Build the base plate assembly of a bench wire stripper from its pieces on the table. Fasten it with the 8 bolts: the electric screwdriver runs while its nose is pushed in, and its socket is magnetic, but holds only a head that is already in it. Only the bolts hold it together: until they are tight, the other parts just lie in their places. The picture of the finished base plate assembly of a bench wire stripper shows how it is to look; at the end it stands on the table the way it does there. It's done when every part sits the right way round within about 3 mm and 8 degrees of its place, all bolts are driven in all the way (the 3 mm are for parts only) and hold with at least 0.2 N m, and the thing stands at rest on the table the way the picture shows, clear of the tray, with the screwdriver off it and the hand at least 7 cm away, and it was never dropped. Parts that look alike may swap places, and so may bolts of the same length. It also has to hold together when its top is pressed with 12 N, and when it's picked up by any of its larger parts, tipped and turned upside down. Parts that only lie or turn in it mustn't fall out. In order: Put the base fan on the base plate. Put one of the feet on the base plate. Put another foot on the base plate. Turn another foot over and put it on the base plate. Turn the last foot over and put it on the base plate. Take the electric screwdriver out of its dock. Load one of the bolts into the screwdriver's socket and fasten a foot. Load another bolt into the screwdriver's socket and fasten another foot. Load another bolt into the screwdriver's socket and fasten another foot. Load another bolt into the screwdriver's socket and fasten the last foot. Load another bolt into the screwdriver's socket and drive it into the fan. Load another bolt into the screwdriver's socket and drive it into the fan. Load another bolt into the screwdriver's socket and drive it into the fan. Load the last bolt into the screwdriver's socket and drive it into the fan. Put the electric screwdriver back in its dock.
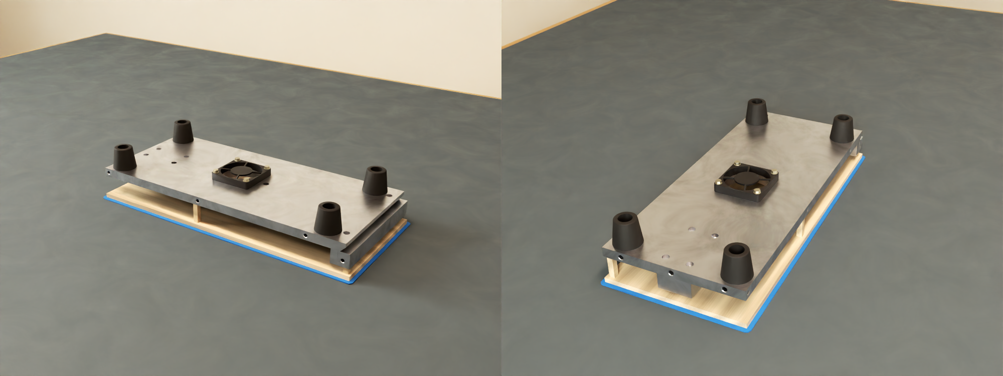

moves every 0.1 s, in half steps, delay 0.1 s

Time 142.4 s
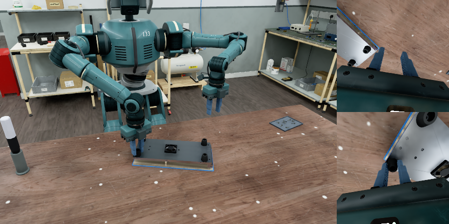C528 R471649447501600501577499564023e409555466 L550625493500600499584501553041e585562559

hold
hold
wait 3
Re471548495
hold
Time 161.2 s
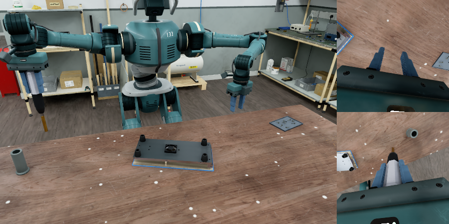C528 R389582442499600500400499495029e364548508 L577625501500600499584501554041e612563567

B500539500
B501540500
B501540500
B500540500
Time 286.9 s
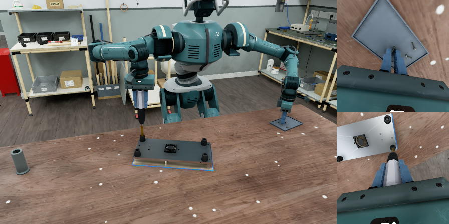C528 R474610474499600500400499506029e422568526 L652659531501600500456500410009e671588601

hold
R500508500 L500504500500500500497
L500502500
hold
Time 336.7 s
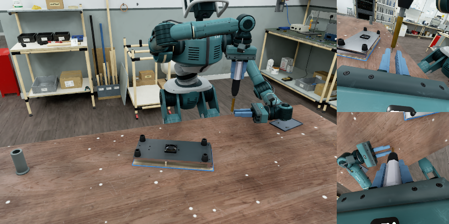C528 R571586495499600499400499506029e498543496 L577626494400506504504500600011e631629567

R427502469 L559504508517496486500
R420504467 L556508518530492476500
R420508467 L550514526542490468500
R418508467 L553520535554486458500
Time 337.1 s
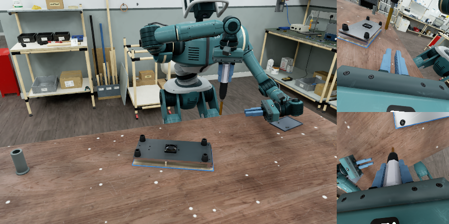C528 R556588488499600499400499506029e484545495 L589627496402518502499484599011e638626570

R418508467 L559522540562482451500
R418506467 L564522543563472448500
R419506465 L568522543561464447500
R416506462 L574522548559458448500
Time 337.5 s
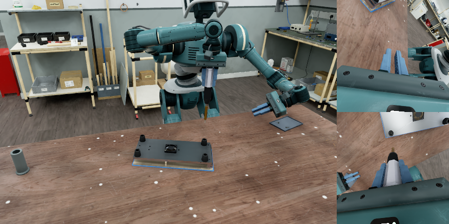C528 R539590481499600499400499506029e469548496 L601632505414550501471448581011e651618578

R416506462 L577520549556454446500
R419506463 L577520549551448448500e540454546
R419504465 L578520548544442448500
R420506467 L577520549538438448500
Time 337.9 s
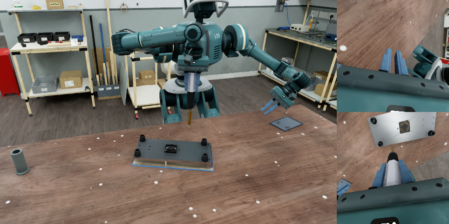C528 R524591474499600500400499506029e455552500 L616636513435576500432442545011e662607588

R420508467 L574520548536436449500
R424510467 L571518544527434452500
R431514469e463508522 L568516541518434452500
R454526481 L558516536512442458500
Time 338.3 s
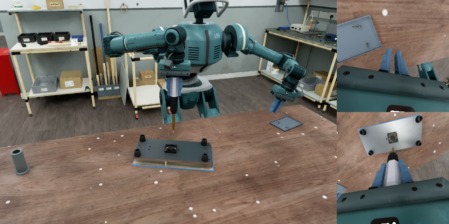C528 R505594466499600500400499506029e445555504 L634641525472596498405472488011e668598598

R477538493 L549518528510450465500
R491544499 L536532522507462475500
R496538501 L527548519505472482500
R498522501 L517556513502482487500
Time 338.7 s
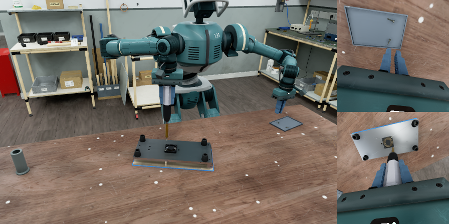C528 R500602464499600500400499506029e440558507 L643646531496600499411496456011e670594603

L506552506501490491500
L501532502
hold
hold
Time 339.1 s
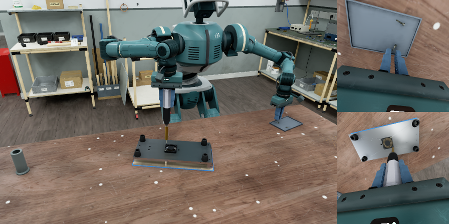C528 R500604464499600500400499506029e440560507 L645655532501600500414501450011e669596604

L500500500
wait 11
R502502499
R502504499
R500506500
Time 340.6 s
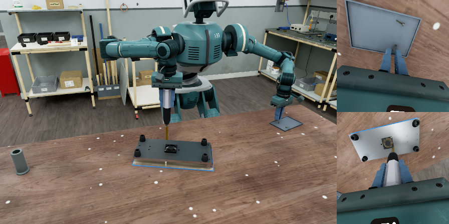C528 R500605464499600500400499506029e440560507 L645655532501600500414501450011e669596604

R500506500
R500506500
R500506500
R500508500
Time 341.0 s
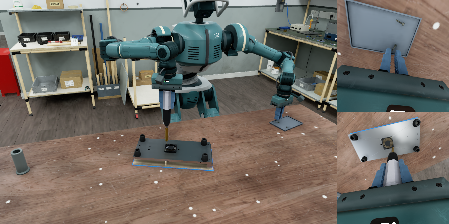C528 R500606464499600500400499506029e440560507 L645655532501600500414501450011e669596604

R500508500
R500510500
hold
hold
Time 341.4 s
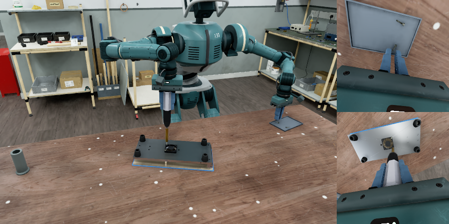C528 R500607464499600499400499506029e440561507 L645655532501600500414501450011e669596604

hold
R498508501
hold
hold
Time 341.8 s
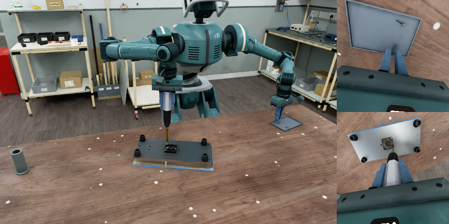C528 R500607464499600499400499506029e440561507 L645655532501600500414501450011e669596604

hold
R500500500
R500502500
hold
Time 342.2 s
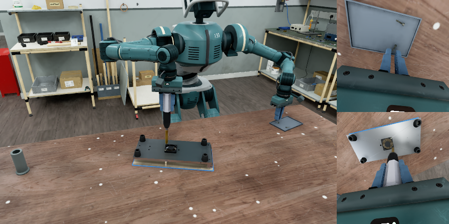C528 R500609464499600499400499506029e440561507 L645655532501600500414501450011e669596604

hold
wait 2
R500500500e504552492
R500504500
R500508500
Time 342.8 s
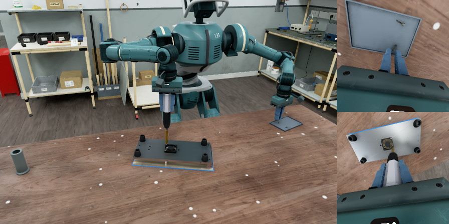C528 R500609464499600499400499506029e440565506 L645655532501600500414501450011e669597604

hold
hold
R500506500
R500508500
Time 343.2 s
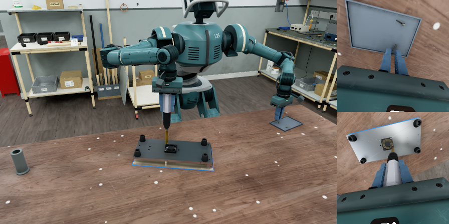C528 R500609464498600499400499506029e440568506 L645655532501600500414501450011e669597604

hold
hold
L500500500500502500503
R500508500 L499500498500510500500
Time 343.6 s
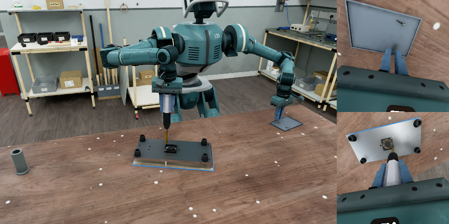C528 R500609464499600499400499506029e440568506 L645655532501600500413501450013e669597604

L499498498500520500497
L499498498500532500500
L499498498500542500500
R500508500 L499500498500552500500
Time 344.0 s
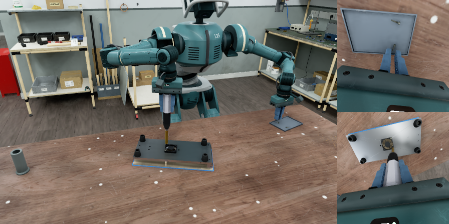C528 R500610464499600499400499506029e440568506 L645654532501600500406501466011e669596604

L502500499500562500500
L502500499502574499500
R500508500 L500500500502580499503
L499500498500584500500
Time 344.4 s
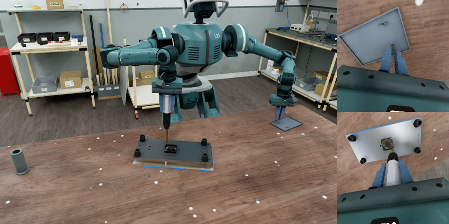C528 R500610464499600499400499506029e440568506 L645654531501600500401501514011e669595603

L499500498500586500497
L499500498500586500500
R500508500 L499500498500586500500
L499500498502586499500
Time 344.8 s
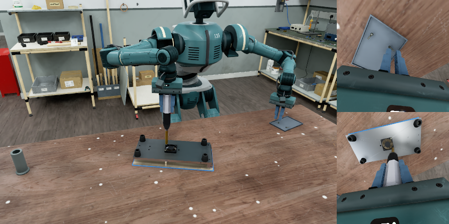C528 R500610464499600500400499506029e440568506 L644654531501600499428501569011e670594603

L499500498502586499500
R500508500 L500502500500586500500
L502502499500586500503
L502500499500586500500
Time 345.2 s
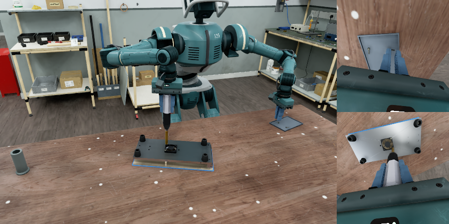C528 R500610464499600500400499506029e440568506 L643655531501600499482501598011e670593602

R500508500 L502500499502586499497
L502500499502580499500
L499500498500576500500
R500508500 L499500498501568502500
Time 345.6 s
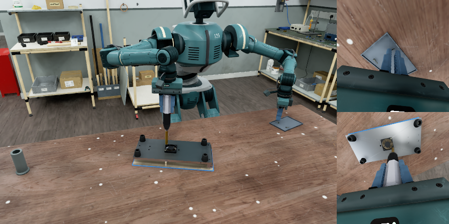C528 R500610464499600499400499506029e440568506 L643655532501600500541500591009e670592602

L500498500500556500500
L500500500500544500500
R500508500 L499500498500534500500
L499500498500522500500
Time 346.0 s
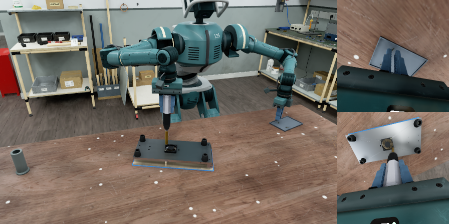C528 R500610464499600499400499506029e440568506 L643654532500600499570500571009e670591602

L499500498500512500500
R500508500 L500500500500506500500
hold
hold
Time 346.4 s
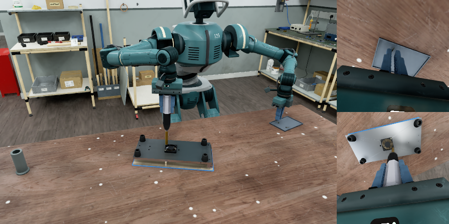C528 R500610464499600499400499506029e440568506 L643654532500600499578501562009e670591602

R500508500
hold
hold
R500508500
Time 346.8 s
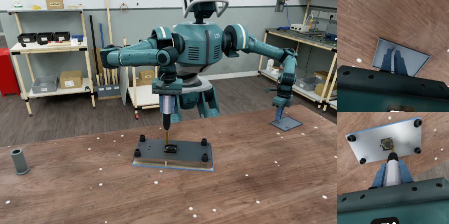C528 R500611464499600499400499506029e440568506 L643654532500600499578501562009e671591602

hold
hold
R500508500 L499502498
L501506497
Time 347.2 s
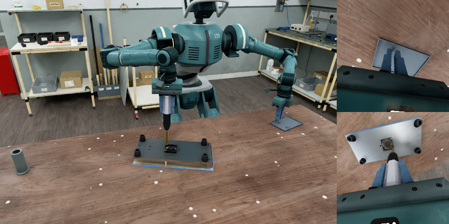C528 R500611464499600499400499506029e440569506 L643654532500600499578501563009e671591602

L504512499
R500508500 L504516499
L502516499
L499514498
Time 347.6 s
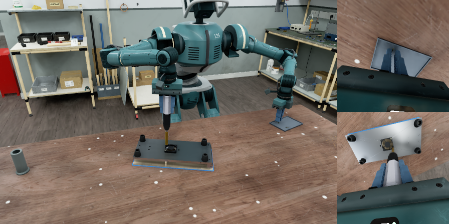C528 R500611464499600499400499506029e440569506 L643657532500600499578500563009e670592601

R500508500 L499510498
L500510500
L501508502
R502508499 L501506502
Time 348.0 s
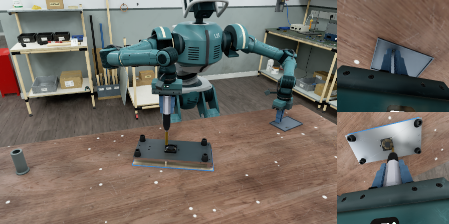C528 R500611464499600499400499506029e440569506 L643658532500600499578501563009e670592601

L499504503
R500508500
L500502500502500499497
L500502500
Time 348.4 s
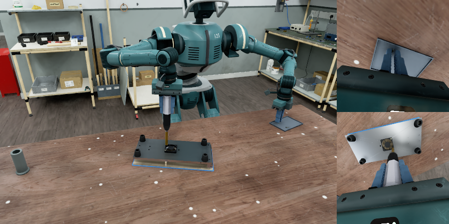C528 R500611464499600499400499506029e440569506 L643658532500600499578501563008e670592601

L500502500
hold
hold
hold
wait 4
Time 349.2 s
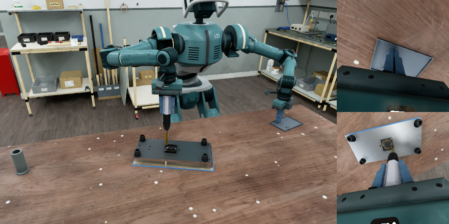C528 R500611464499600499400499506029e440569506 L643658532500600499578500563001e670593601

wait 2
L500498500
R500500500 L502482499501498502500
R499490503 L501462497501498504500
R499480503 L494452496500496506500
R501468502 L485456492501494510500
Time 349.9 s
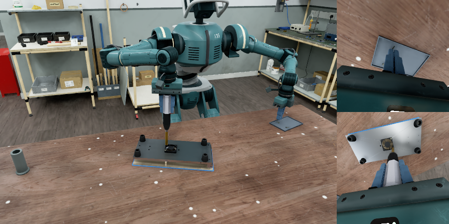C528 R500610464499600499400499506029e440568506 L643653532498600500577501563001e671591602

R502446499 L470468486504490518500
R503430495 L455482479507486527500
R501414496e513458494 L436484470508480539500
R504406501e512438498 L419482463509474548500
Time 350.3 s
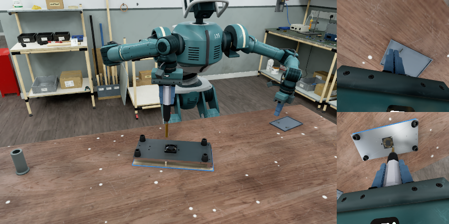C528 R500598463499600500400499506029e441565505 L636646528483598502570511570001e670592599

R517412507e517428501 L406480456512472551500e480542458
R532426515e524428503 L401478452515472554500
R557452528e530442497 L400476450518472555500
R580476541 L403474451522474556500
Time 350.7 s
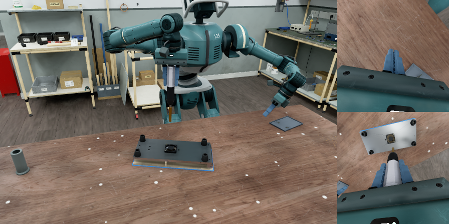C528 R505582465499600500400499506029e445551505 L616641518447584504547526584001e666600589

R594492545 L401474452525476557500
R598498544 L401476452527478557500
R596498543e561478480 L405472453528480556500
R592498544 L412472455530484553500
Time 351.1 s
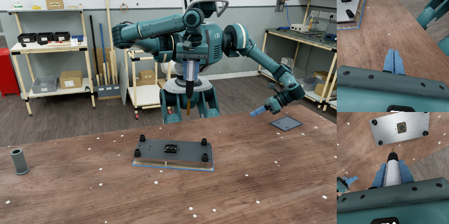C528 R522580474498600499400499506029e456545501 L598636509419559505524524594001e658609579

R593500542 L416470455529488552500
R594502539 L424472459527492546500
R594504539 L437476466523494539500
R593504542 L451480472518494530500
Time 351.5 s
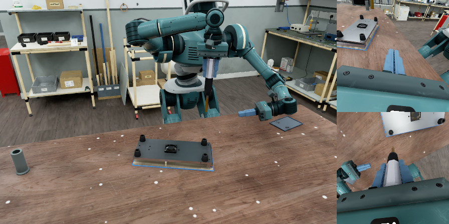C528 R544581484498600500400498506029e470541498 L580629498402521507508507599001e647618570

R592500540 L467486481513494521500
R592498540 L477492488508496512500
R588498539 L490496495504498507500
R581498537 L497498499501500502500
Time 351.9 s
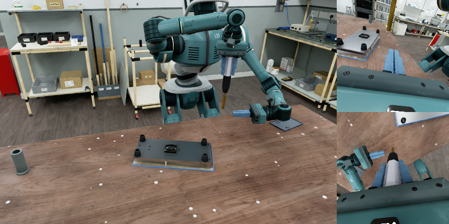C528 R564581492498600500400498506029e488539497 L573627494400506505505500600001e640622566

R557498526 L500500500
R535498516
hold
R503498501
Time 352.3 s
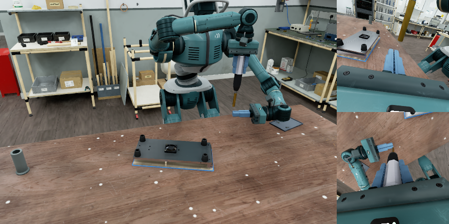C528 R574581497499600500400499506029e500538498 L573627494400506505505500600001e639622566

hold
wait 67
L504500501
L525498500
L548496499502500499510
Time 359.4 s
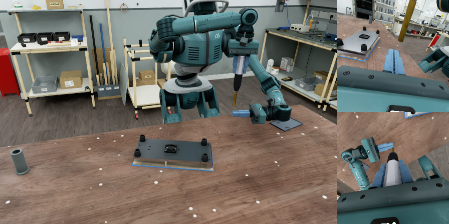C528 R574581497499600500400499506029e500538498 L573627494400506505505500600001e640622566

L560498504507498496500
L558504511513496489500
L550508520525494479500
L543512524537490471500
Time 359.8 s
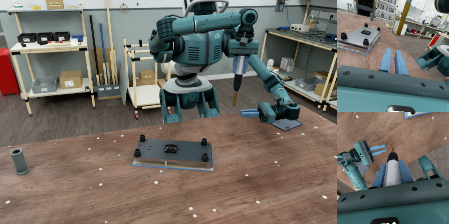C528 R574581497499600500400499506029e500538498 L583626495400508504504496600011e645619568

L546514532549488461500
L552516538556484457500
L559518540559478454500
L564522543558470452500
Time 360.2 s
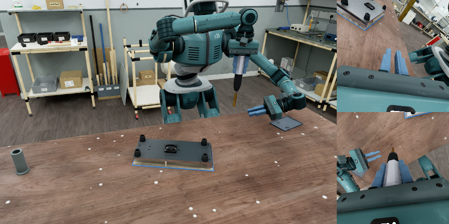C528 R574581497499600500400499506029e500538498 L594630501406534502489463592011e655611575

L567520544558464450500
L567518546556460451500
L568518543552456452500
L570520543547450451500
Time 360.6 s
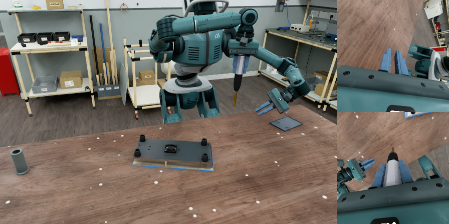C528 R574581497499600500400499506029e500538498 L608635510423564501451440563011e665600584

L568520543541446451500
L568518543537442452500
L568516543533440452500
L568516541527438454500
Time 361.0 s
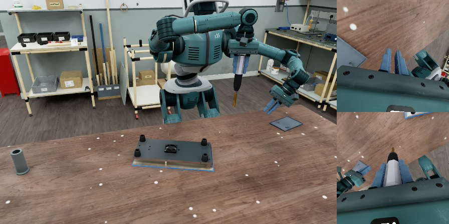C528 R574581497499600500400499506029e500538498 L623639520450587500415451518011e670590593

L563516539520438456500
L557514534514440460500
L547512529509448463500
L540514525507456470500
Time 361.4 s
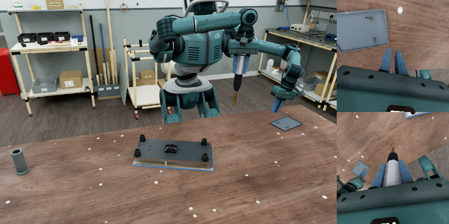C528 R574581497499600500400499506029e500538498 L637642528480598499406481471011e672584600

L529532520505468477500
L522548516505478484500
L511550507501486491500
L504540501501492496500
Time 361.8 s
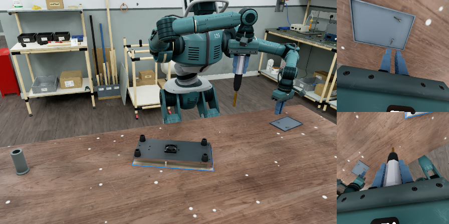C528 R574581497499600500400499506029e500538498 L644649533498600501415499448011e672584602

L500524500
L500508500499500498500
hold
hold
